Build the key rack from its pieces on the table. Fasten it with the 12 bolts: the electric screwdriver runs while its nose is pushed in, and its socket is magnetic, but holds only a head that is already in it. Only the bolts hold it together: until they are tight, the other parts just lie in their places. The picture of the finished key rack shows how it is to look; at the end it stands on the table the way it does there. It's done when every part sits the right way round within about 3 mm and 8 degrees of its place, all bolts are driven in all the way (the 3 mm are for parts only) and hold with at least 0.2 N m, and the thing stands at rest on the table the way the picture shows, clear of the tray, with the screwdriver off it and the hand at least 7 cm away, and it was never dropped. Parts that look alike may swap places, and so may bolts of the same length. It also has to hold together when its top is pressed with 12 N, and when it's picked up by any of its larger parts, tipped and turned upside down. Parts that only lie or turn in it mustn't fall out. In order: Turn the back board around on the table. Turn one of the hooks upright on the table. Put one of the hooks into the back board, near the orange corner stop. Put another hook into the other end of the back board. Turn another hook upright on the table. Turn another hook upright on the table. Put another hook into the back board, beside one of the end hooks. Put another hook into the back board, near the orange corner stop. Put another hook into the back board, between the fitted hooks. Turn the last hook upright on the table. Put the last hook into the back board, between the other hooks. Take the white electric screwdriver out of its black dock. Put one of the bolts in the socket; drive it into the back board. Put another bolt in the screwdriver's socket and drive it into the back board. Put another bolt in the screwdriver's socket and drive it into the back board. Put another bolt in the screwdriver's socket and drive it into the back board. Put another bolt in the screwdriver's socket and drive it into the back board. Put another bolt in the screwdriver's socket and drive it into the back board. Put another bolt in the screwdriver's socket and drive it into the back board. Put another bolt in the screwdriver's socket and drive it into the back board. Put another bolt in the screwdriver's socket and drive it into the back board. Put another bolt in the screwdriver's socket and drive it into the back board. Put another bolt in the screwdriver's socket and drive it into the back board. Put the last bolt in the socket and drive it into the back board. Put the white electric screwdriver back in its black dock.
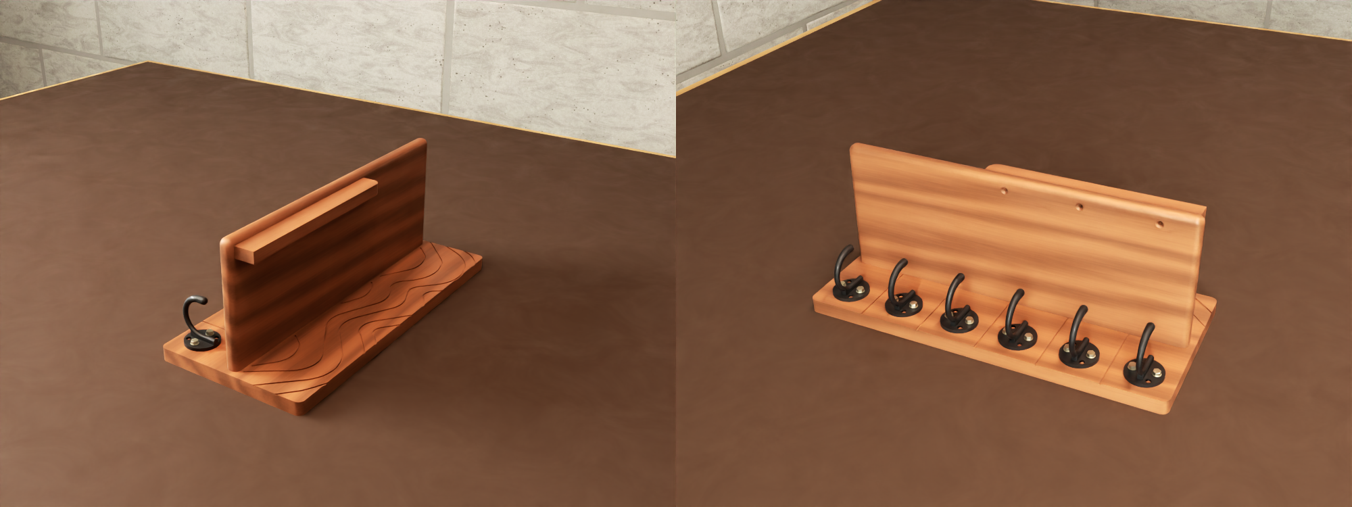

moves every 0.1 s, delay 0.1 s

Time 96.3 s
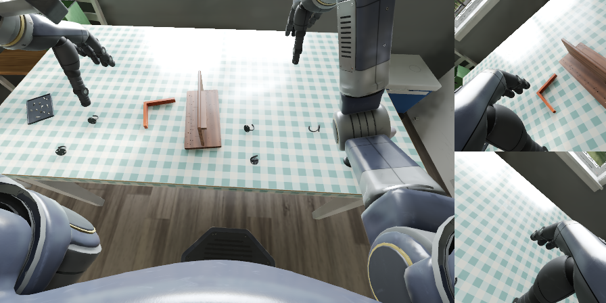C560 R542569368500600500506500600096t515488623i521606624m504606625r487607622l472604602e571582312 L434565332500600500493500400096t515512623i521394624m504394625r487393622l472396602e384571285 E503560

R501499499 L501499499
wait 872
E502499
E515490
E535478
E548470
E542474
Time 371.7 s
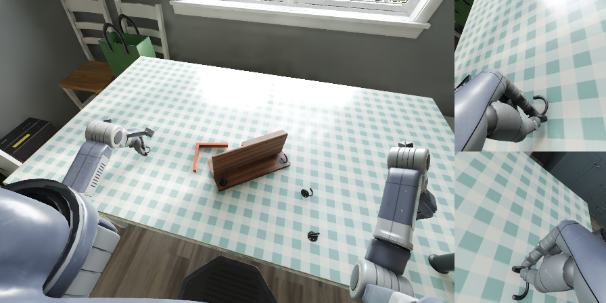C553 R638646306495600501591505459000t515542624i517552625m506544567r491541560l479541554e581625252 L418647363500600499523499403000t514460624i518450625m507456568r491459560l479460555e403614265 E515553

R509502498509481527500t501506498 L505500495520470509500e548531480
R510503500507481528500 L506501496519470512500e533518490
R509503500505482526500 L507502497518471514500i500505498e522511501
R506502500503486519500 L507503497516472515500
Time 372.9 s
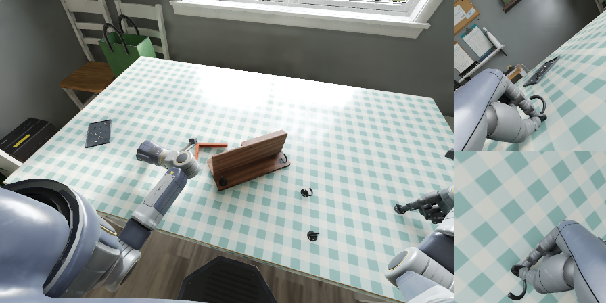C553 R646650305441581501581559499000t516541624i517552625m506544566r490541559l478541554e597614256 L423649360448581528572559462000t515460624i517450625m507456566r490459559l479460554e432630266 E515553

R502501499t500501499i500501500 L506506496t501496499i501505499
R503500499t500500499i500503500 L503503497t500498500i500502500
R507498500t500498500i500503500 L501501498t499500500i500499500
R513496501t500496500i500504500 L503500497t500502500i500499500
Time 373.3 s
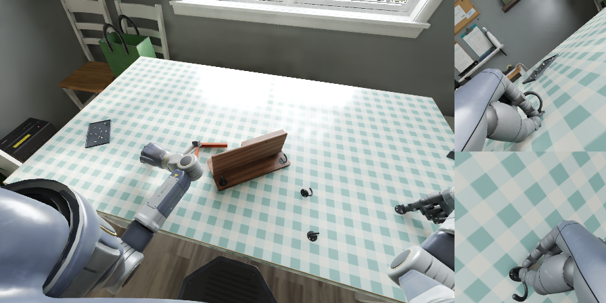C553 R649651305441581501581559498000t516539624i517554625m506544566r490541559l478541554e598613256 L426651358448581527571559462000t515460624i517448626m507456566r490459559l479460554e433630265 E515553

R516493501t500494500i499506500m500500502r500500502l500500502 L507499494t500504500i499494501
R512489499l500500503 L512498492t500505500i499494500
R506485497500500499500t499497500m500500502 L513496492t500507500i499489499m500500503r500500502l500500502
R499482497501504496500t499496500i499504500m500500502r500500502e500502495 L510491494t500507500i499490499m500500506r500502503l500501504
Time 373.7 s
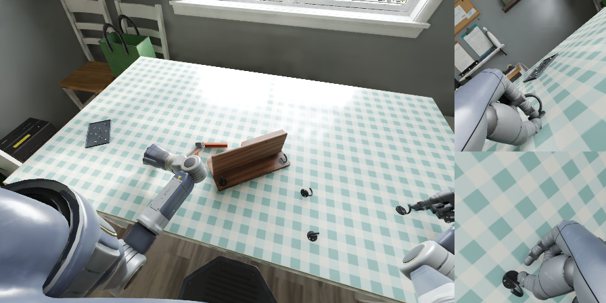C553 R654647305441581501581559498004t516534624i516560625m506544568r491541561l478541556e602608258 L430650356448581527572558462000t515464624i516447626m507456566r490458559l479460554e435631264 E515553

R493481498502509491500m500500506r500499505l501498503 L504486497t500501500i500497499m500500506r500501505l500501504
R485483497503515485500 L499484499497498498500t500502500i499495500m500500502r500501505l500501503
R479487496504520480500l500499502 L496484502493496495500m499500502l500500502
R477492497503522478500 L492485507487493491500
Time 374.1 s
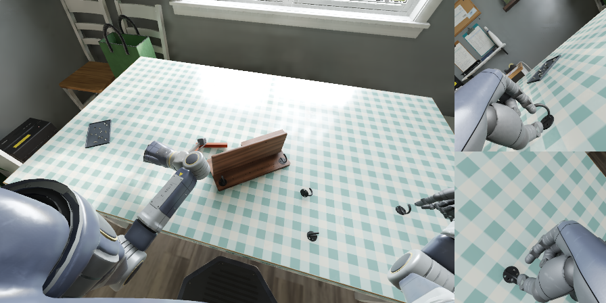C553 R651640305457589513588544486008t515530624i515563625m506544574r491540566l479539559e598614255 L432645355449583524574556462006t515469624i516439625m507456572r490460565l479461558e435631267 E515553

R479497499501520480500 L488487511482491486500m500500502l500500501
R486502500500512488500 L489490511482491485500m500500501
R493506501500505496500 L491493508485492487500
R497508501500501499500 L492494507487493489500e512493524
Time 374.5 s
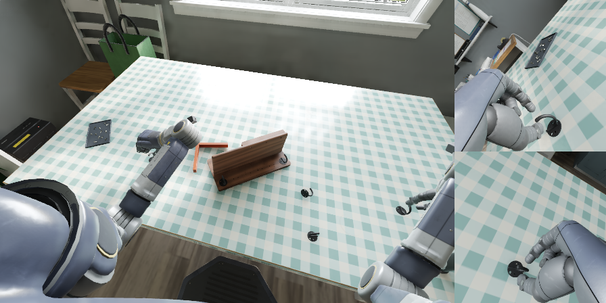C553 R646640305483596522591524465009t515530624i515563625m506544574r491540566l479539559e586623250 L429641358463593499585534461008t515470624i515437625m506456574r490460566l479461559e430625285 E515553

R498507501 L491495507488493489500e528500518
R499503500500500500500 L490498506488493488500e534500518
L488500506488492487500e534495521
L488501505488492486500e531490524
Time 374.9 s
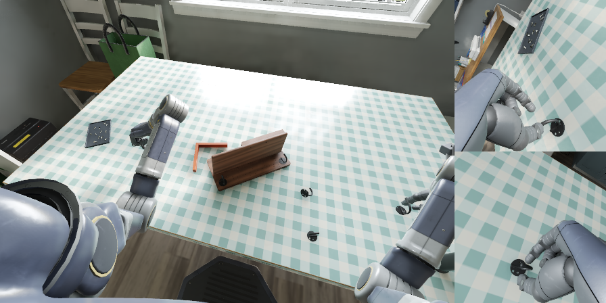C553 R644642305484596522590523464009t515530624i515563625m506544574r491540566l479539559e584624250 L425639361483595475594508467008t515470624i515437625m506456574r490460566l479461560e439623294 E515553

L488503504488492485500e526485526
L490506502490493487500e518485522
L495509498494496493500
L498508496498498498500
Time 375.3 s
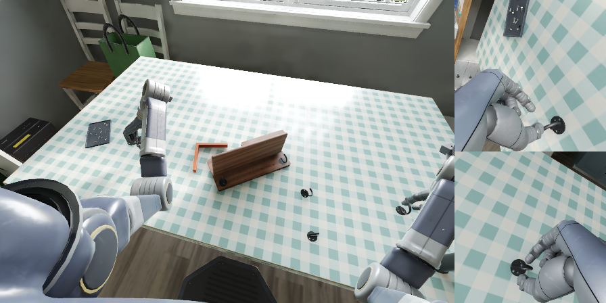C553 R645642305484596522591523464009t515530624i515563625m506544574r491540566l479539559e584624249 L422641362506591459596484478008t515470624i515437625m506456574r490460566l479461560e450618304 E515553

L499504496
hold
hold
hold
hold
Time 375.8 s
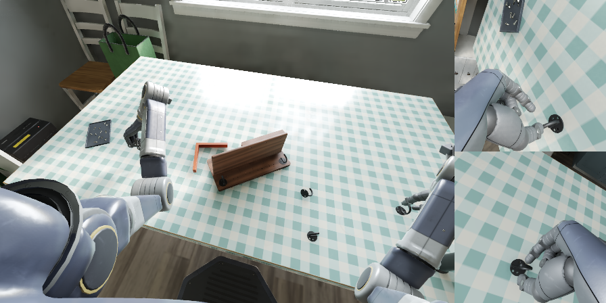C553 R645642305484596522590523464009t515530624i515563625m506544574r491540566l479539559e584624249 L422643361507590458596483479008t515470624i515437625m506456574r490460566l479461560e451618304 E515553

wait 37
R500500499 L501500499
R501501499500499500500 L503502497
R502503498500498500500 L506503495
R503503498500497500500 L508503494
R503503498500497500500t500504500i500495500 L507502494t500495500i500504500e509504496
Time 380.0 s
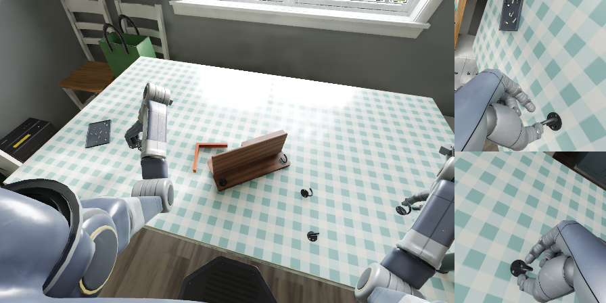C553 R645643305484596522591523466009t515530624i515563625m506544574r491540566l479539559e584624249 L424643360507591458596483479008t515470624i515437625m506456574r490460566l479461560e451619303 E515553

R502503498 L504503496
R500503499t500504500i501495500 L501503497t500495500i501504500
Rt500504500i501495500 L500502498t500496500i501504500
Rt500504500i501495500 Lt500496500i501504500
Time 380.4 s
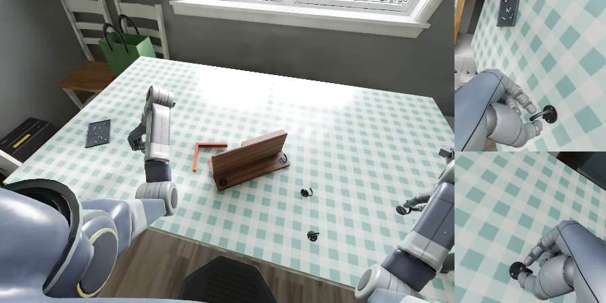C553 R646645305483596521592523468003t515534624i516559626m506544574r491540566l479539559e583625249 L426644359507591458596483479002t515465624i516440625m506456574r490460566l479461560e454620301 E515553

Rt500504500i500495500 Lt500496500i500504500
Rt500504500i500495500 Lt500496500i500504500
Rt500501499i500498499m500500499r500500499 Lt500499500i500501500
Rl500500499 Lt500498499i500502499m500500499r500499499l500500499
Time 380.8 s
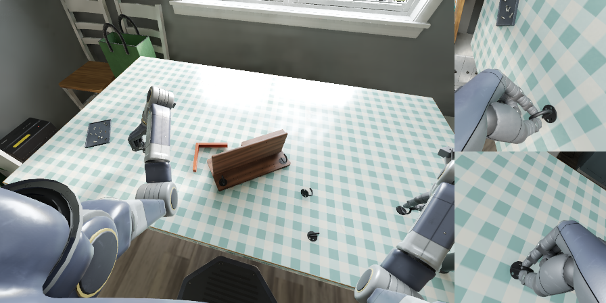C553 R646645305483596521592523468000t515537625i516555626m506544574r491540566l479539559e583625249 L426645359507591458596483479000t515462625i516444626m506456574r490460566l479461560e454620301 E515553

Rm500500498r499500498l500500498 Lm500500498
Lt500496499i500504499r500500498l500500498
Rt500502500 Lm500500498r500500499
Rm500500499 L499499499
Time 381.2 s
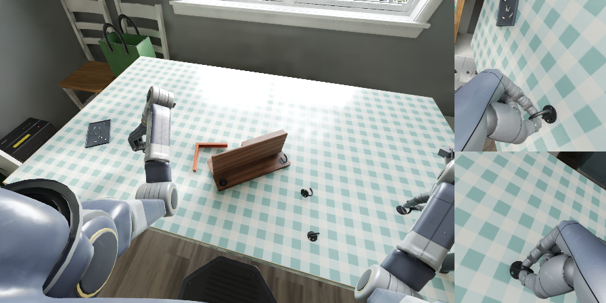C553 R646645305483596521592523468000t515536624i516555625m506544572r490540564l479539558e583625248 L426645359507591458596483479000t515462624i516444626m506456573r490459564l479461558e454620301 E515553

R499497499 L499498499
R499495500 L499496500
R500493500 L499494499
R500494499i500498499 L499494499e506498502
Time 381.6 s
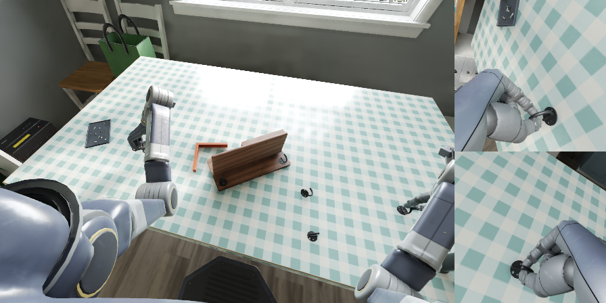C553 R646644305483596521592523468000t515537624i516555626m506544571r490540564l479539558e584624249 L426644359507591458596483479000t515461625i516444626m506456571r490460564l478461557e454620301 E515553

R500496499 L500496499
hold
hold
L499499499
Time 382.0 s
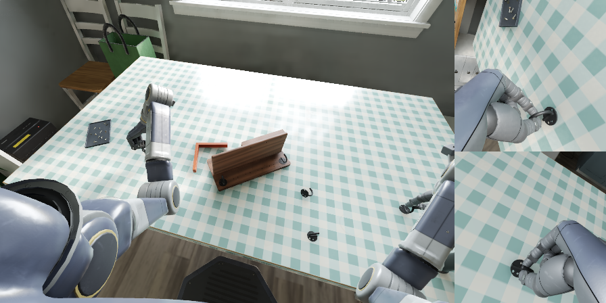C553 R646642305483596521592523468000t515537624i516555625m506544571r490540564l479539558e584624249 L426643359507591458596483479000t515461625i516444626m506456571r490460564l478461557e455619302 E515553

Ri500498500
hold
hold
Rt500502499
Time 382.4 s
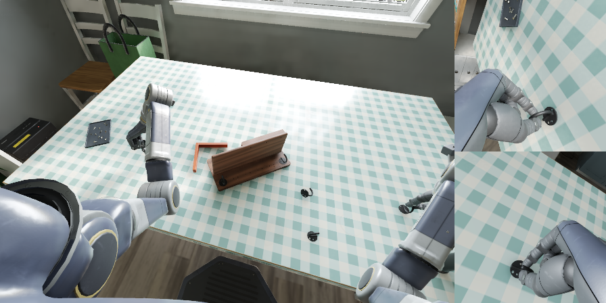C553 R646642305483596521592523468000t515537624i516555626m506544571r490540564l479539558e584624249 L426642358507591458596483479000t515461625i516444626m506456571r490460564l478461557e455619302 E515553

hold
hold
hold
hold
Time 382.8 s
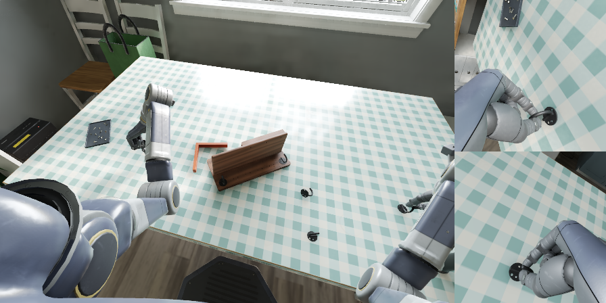C553 R646642305483596521592523468000t515537624i516555626m506544571r490540564l479539558e584624249 L426642358507591458596483479000t515461625i516444626m506456571r490459564l478461557e455619302 E515553

hold
hold
hold
Ri500497499
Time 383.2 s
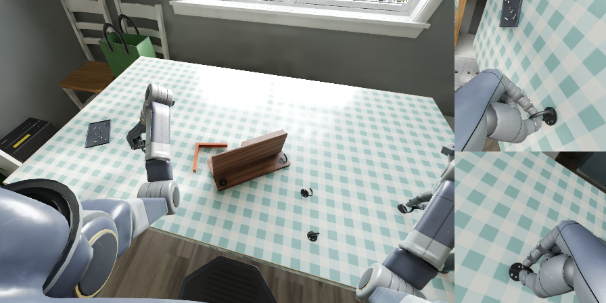C553 R646642305483596521592523468000t515537624i516555626m506544571r490540564l479539558e584624249 L426642358507591458596483479000t515461625i516444626m506456571r490460564l478461557e455619302 E515553

hold
hold
hold
hold
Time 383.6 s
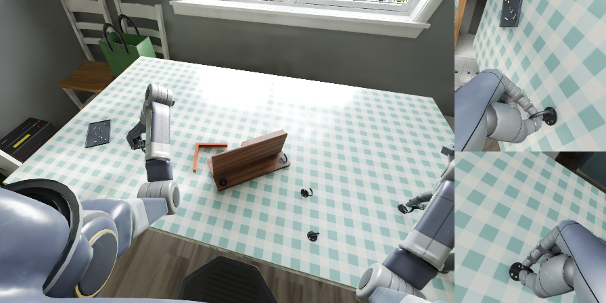C553 R646642305483596521592523468000t515537624i516554626m506544571r490540564l479539558e584624249 L426642358507591458596483479000t515461625i516444626m506456571r490459564l478461557e455619302 E515553

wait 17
R499493500 L502494496e510499500
R496485501500499500500 L505488492501502500500e521499498
R486479505500497500500 L515482484501507500500e531502490
R473476510500495499500 L525479475500513501500e537505481
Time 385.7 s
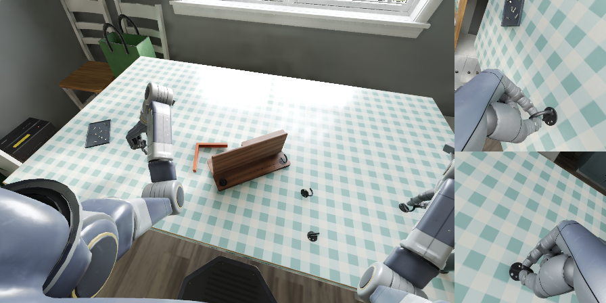C553 R645640305483596521592523468000t515537624i516554626m506544571r490540564l479539558e585623250 L427640357506591459596483478000t515461625i516444626m506456571r490459564l478461557e459619301 E515553

R464478515499494499500 L533479471500520501500e534509473
R458484517499493499500 L537481471500525501500e527510468
R454486519500492499500 L541484474500529501500e518511465
R452487520500492499500 L544487476500532501500e511511465
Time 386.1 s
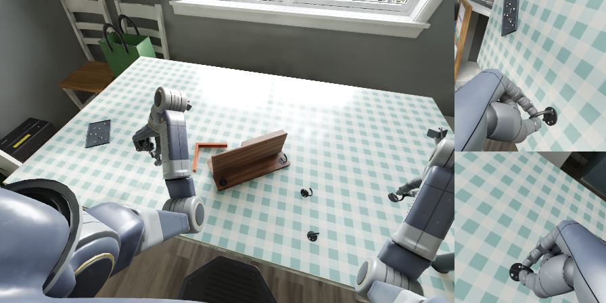C553 R631631311483597519595521476000t515537624i516554626m506544571r490540564l479539558e583623253 L440631346494591460586485452000t515461625i516444626m506456571r490459564l478461557e473623290 E515553

R454490519499493499500e479501518 L544490480500532501500
R458492517499493499500e462503524 L541491483500531500500e500507474
R456495517499493500500e454503523 L540493485500531500500e501505476
R452496518500493500500e455501519 L541494485501533500500e500505476
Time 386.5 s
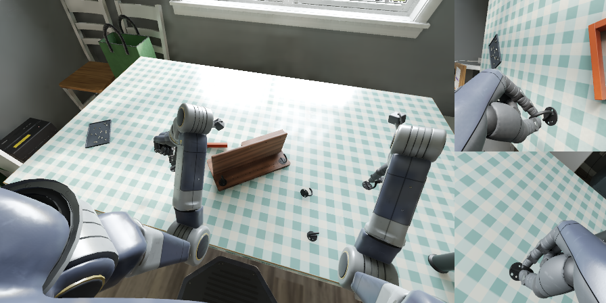C553 R613627319483597517597519486000t515537624i516554626m506544571r490540564l479539558e573624260 L455627338476591467560487421000t515461625i516444626m506456571r490459564l478461557e475627276 E515553

R451496519500492499500e461499514 L542495485501534499500
R452497518500492498500e468498510 L540496484501534499500
R453498518499492499500e474497507 L539498485501534499500
R452499519499492499500 L539500487501534499500
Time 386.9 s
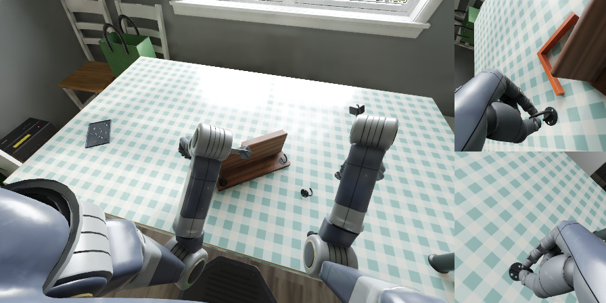C553 R591625328483597514598518498000t515537624i516554626m506544571r490540564l479539558e556624266 L475624331462592487508489401000t515461625i516444626m506456571r490459564l478461557e473630266 E515553

R453499519500492499500e481496506 L539502489501534499500
R455499519500492499500 L537503490501534499500
R456501519500492499500 L535504492500534498500
R454504518500492499500 L533505495500534498500
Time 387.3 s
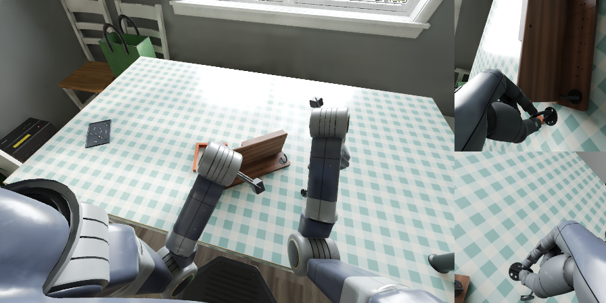C553 R571625336483598511598516509000t515537624i516554626m506544571r490540564l479539558e548622269 L492625327461592509458491410000t515461625i516444626m506456571r490459564l478461557e467632262 E515553

R453507517501492499500 L531509501501533498500
R454509517501493499500 L529514508501532498500
R461515516500494499500 L520518514500526498500
R474523512500495500500 L509520518500516498500
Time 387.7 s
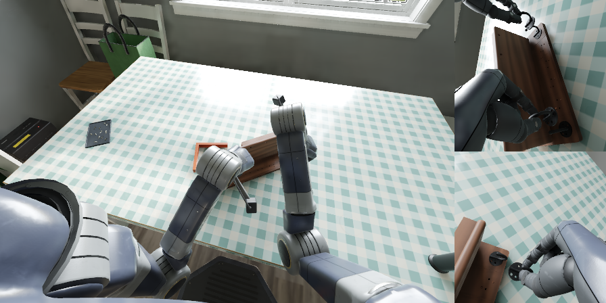C553 R551628345484598509597514521000t515537624i516554626m506544571r490540564l479539558e542620271 L506629328472592527419492442000t515461625i516444626m506456571r490459564l478461557e463632261 E515553

R486525507 L501521516500508499500
R495521502 L499519508
R500513499 L499513502
R501505499
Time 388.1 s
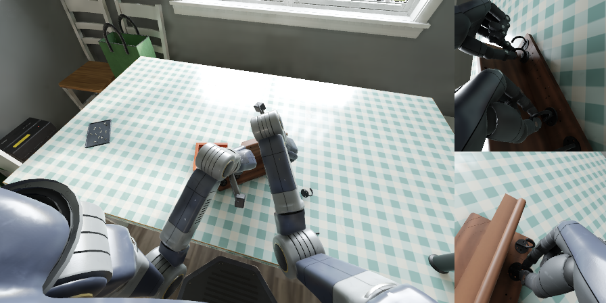C553 R543638348484598508596514525000t515537624i516554626m506544571r490540564l479539558e541621269 L509638334477593530411493455000t515461625i516444626m506456571r490459564l478461557e460633260 E515553

L500501499
hold
hold
hold
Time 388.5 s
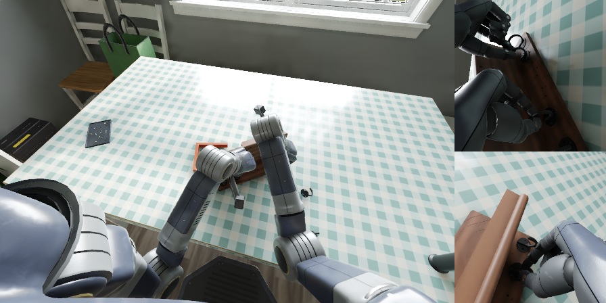C553 R543640348484598509596514525000t515537624i516554626m506544571r490540564l479539558e541622269 L509639335478593530411493455000t515461625i516444626m506456571r490459564l478461557e459633260 E515553

hold
hold
hold
hold
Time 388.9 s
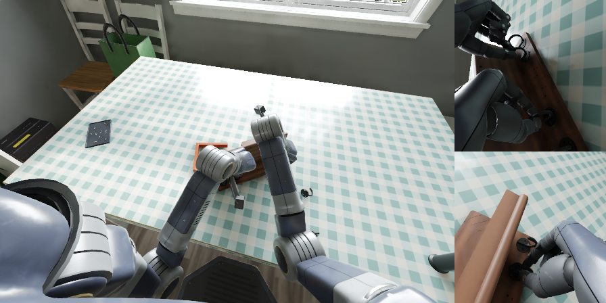C553 R543640348484598509596514525000t515537624i516554626m506544571r490540564l479539558e541622269 L509639335478593530411493455000t515461625i516444626m506456571r490459564l478461557e459633260 E515553

hold
hold
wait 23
Rt501502500
hold
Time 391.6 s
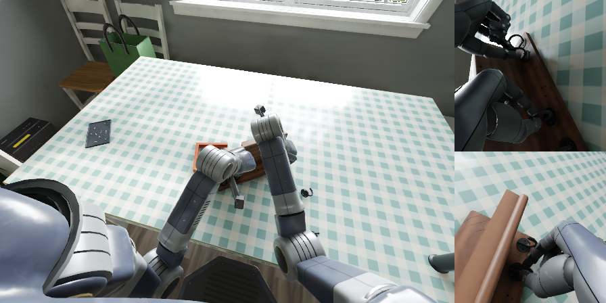C553 R543640348484598509596514525000t515537624i516554626m506544571r490540564l479539558e541622269 L509639335478593530411493455000t515461625i516444626m506456571r490459564l478461557e459633260 E515553

hold
hold
hold
hold
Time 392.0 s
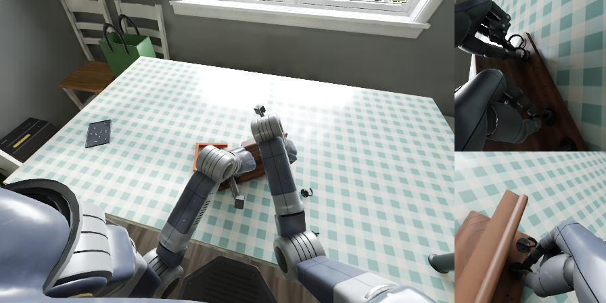C553 R543640348484598509596514525000t515537624i516554626m506544571r490540564l479539558e541622269 L509639335478593530411493455000t515461625i516444626m506456571r490459564l478461557e459633260 E515553

hold
Rt500502499
hold
hold
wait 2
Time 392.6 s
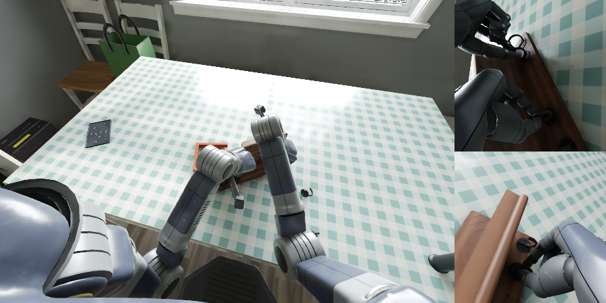C553 R543640348484598509596514525000t515537624i516554626m506544571r490540564l479539558e541622269 L509639335478593530411493455000t515461625i516444626m506456571r490459564l478461557e459633260 E515553

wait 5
Rt499501500
hold
hold
hold
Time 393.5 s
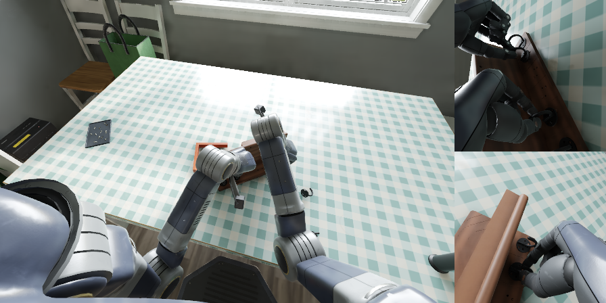C553 R543640348484598509596514525000t515537624i516554626m506544571r490540564l479539558e541622269 L509639335478593530411493455000t515461625i516444626m506456571r490459564l478461557e459633260 E515553

hold
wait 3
Rt501502499
hold
Rt501502500
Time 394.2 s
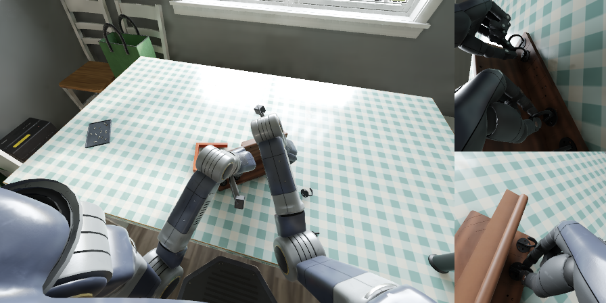C553 R543640348484598509596514525000t515537624i516554626m506544571r490540564l479539558e541622269 L509639335478593530411493455000t515461625i516444626m506456571r490459564l478461557e459633260 E515553

Rt500502500
hold
hold
hold
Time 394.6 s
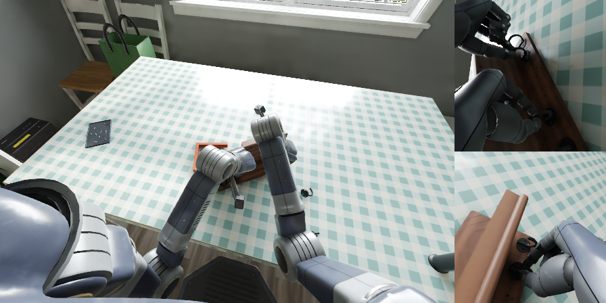C553 R543640348484598509596514525000t515537624i516554626m506544571r490540564l479539558e541622269 L509639335478593530411493455000t515461625i516444626m506456571r490459564l478461557e459633260 E515553

hold
hold
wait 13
R500500499 L500500499500499500500
R501502500 L500502499500498500500
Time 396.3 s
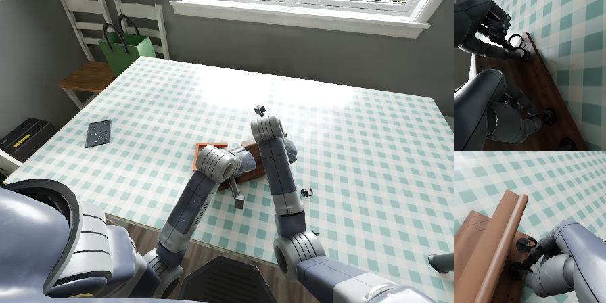C553 R543640348484598509596514525000t515537624i516554626m506544571r490540564l479539558e541622269 L509639335478593530411493455000t515461625i516444626m506456571r490459564l478461557e459633260 E515553

R502503500 L501503499501498500500
R502503500 L501503499
L500503500
R500501499
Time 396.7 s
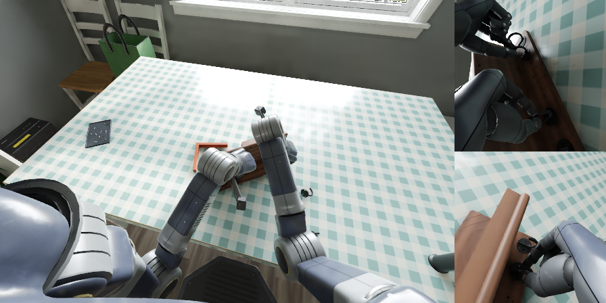C553 R544641349484598509596514525000t515537624i516554626m506544571r490540564l479539558e541622268 L509641335477592530412494453000t515461625i516444626m506456571r490459564l478461557e458633259 E515553

L499501500
L500501499
R500500499 L500501499
R500501499 L500501499
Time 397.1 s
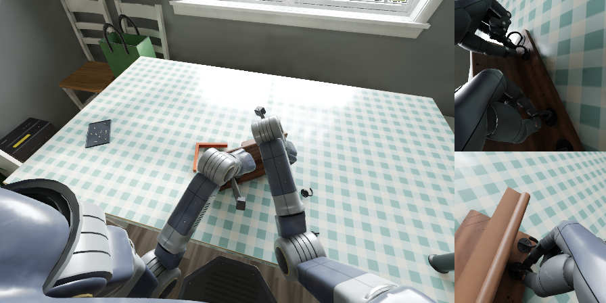C553 R544641349484598509596514525000t515537624i516554626m506544571r490540564l479539558e541622268 L509642335477592530412494453000t515461625i516445626m506456571r490459564l478461557e458633259 E515553

hold
L500500499
hold
hold
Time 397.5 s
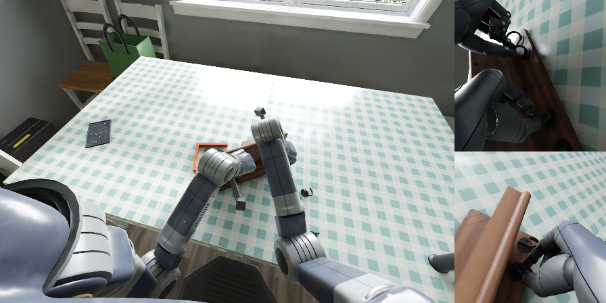C553 R544642349484598509596514525000t515537624i516554626m506544571r490540564l479539558e541622268 L509642335477592530412493453000t515460624i516446625m506456571r490459564l478461557e457633259 E515553

hold
hold
hold
hold
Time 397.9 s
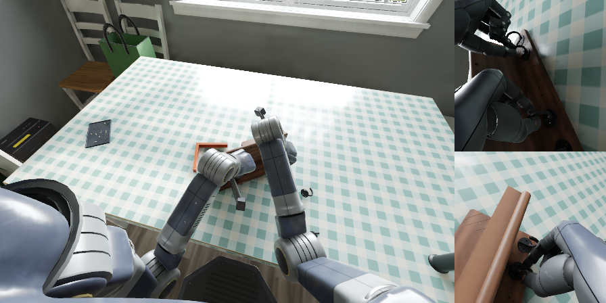C553 R544642349484598509596514525000t515537624i516554626m506544571r490540564l479539558e541622268 L509642335477592530412494453000t515460624i516446625m506456571r490459564l478461557e457633259 E515553

hold
hold
hold
hold
hold
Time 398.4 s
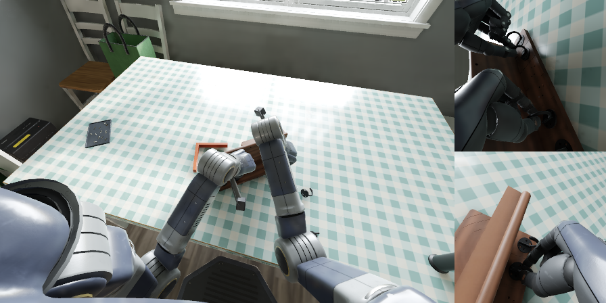C553 R544642349484598509596514525000t515537624i516554626m506544571r490540564l479539558e541622268 L509642335477592530412494453000t515460624i516446625m506456571r490459564l478461557e457633259 E515553

hold
hold
hold
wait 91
Lt501498500
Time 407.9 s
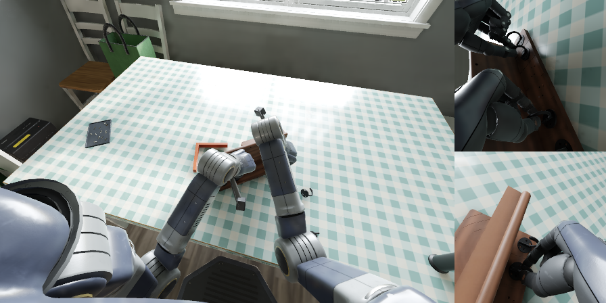C553 R544642349484598509596514525000t515537624i516554626m506544571r490540564l479539558e541622268 L509642335477592530412494453000t515460624i516446625m506456571r490459564l478461557e457633259 E515553

hold
hold
hold
hold
